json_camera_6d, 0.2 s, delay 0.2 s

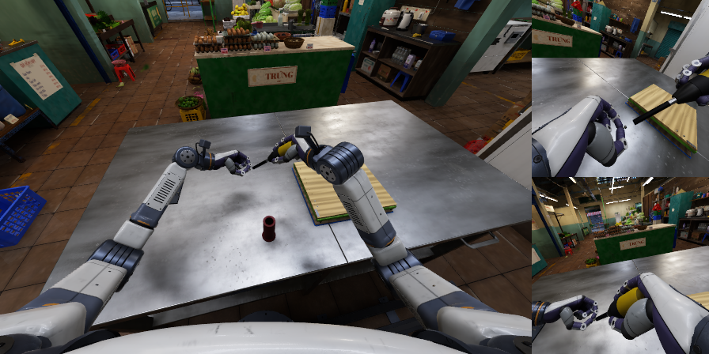R 35 -70 557, -69 26 67, 23 -81 55, 27, tips 15 24 124, 23 65 125, 6 67 125, -10 43 56, -22 42 51. L -62 -20 664, 77 59 24, -34 70 -63, 0, tips 18 -40 106, 19 -53 107, 7 -45 64, -10 -42 58, -22 -41 52. Base. Head 0 48. Camera 598, 0 -67 -74
{"right": {"position": [0.035, -0.070, 0.557], "rotation": [-0.685, -0.532, -0.498, 0.229, -0.806, 0.546], "gripper": 0.027, "thumb": [0.015, 0.024, 0.124], "index": [0.023, 0.065, 0.125], "middle": [0.006, 0.067, 0.125], "ring": [-0.010, 0.043, 0.056], "little": [-0.022, 0.042, 0.051]}, "left": {"position": [-0.062, -0.020, 0.664], "rotation": [0.541, -0.400, -0.740, -0.342, 0.699, -0.628], "gripper": 0.000, "thumb": [0.018, -0.040, 0.106], "index": [0.019, -0.053, 0.107], "middle": [0.007, -0.045, 0.064], "ring": [-0.010, -0.042, 0.058], "little": [-0.022, -0.041, 0.052]}, "base": [0.000, 0.000, 0.000], "head": [0.001, 0.837]}

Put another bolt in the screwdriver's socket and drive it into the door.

{"right": {"position": [0.030, -0.069, 0.562], "rotation": [-0.686, -0.531, -0.498, 0.230, -0.807, 0.544], "gripper": 0.012, "thumb": [0.018, 0.053, 0.114], "index": [0.021, 0.052, 0.121], "middle": [0.006, 0.053, 0.119], "ring": [-0.010, 0.044, 0.056], "little": [-0.021, 0.041, 0.052]}, "left": {"position": [-0.061, -0.021, 0.663], "rotation": [0.541, -0.401, -0.739, -0.340, 0.699, -0.629], "gripper": 0.000, "thumb": [0.018, -0.043, 0.104], "index": [0.020, -0.049, 0.105], "middle": [0.007, -0.045, 0.064], "ring": [-0.010, -0.042, 0.057], "little": [-0.021, -0.041, 0.053]}, "base": [0.000, 0.000, 0.000], "head": [0.000, 0.837]}
